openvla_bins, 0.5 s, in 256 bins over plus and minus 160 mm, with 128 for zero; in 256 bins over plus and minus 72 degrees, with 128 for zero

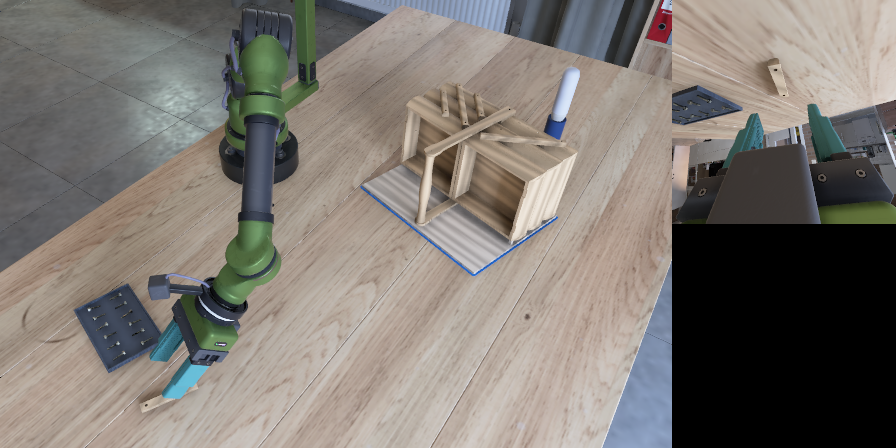R -236 208 804, -59 75 29, 47 61 -64, 56. Camera 1533, 1 -72 -69

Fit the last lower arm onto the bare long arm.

128 140 139 128 127 127 136
